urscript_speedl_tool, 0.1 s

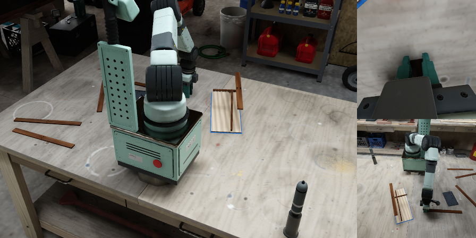R 37 989 1594, 0 100 0, -42 0 -91, 23. Camera 1003, -1 58 81, 100 1 0

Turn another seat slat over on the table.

speedl(in_tool([0.001, -0.003, 0.004, -0.02, 0.03, -0.03]), a=5)
rq_move(255)
